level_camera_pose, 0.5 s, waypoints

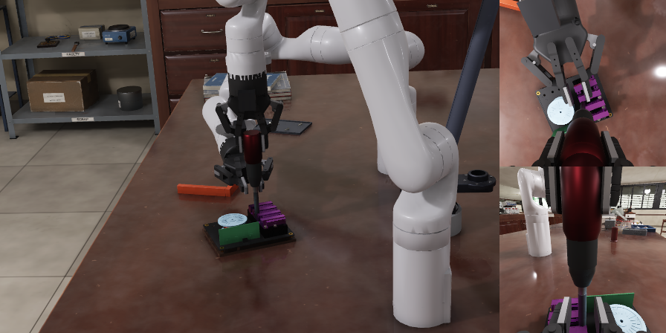R -41 666 1607, 21 17 -96, -98 0 -21, 24. L -32 556 1566, 0 100 5, 100 0 -6, 37. Camera 1524, -2 36 93, 100 7 0
R490667652521517404402500479024 L492639642500600505600500494037

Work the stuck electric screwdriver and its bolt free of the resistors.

L492639642501600505600499494028
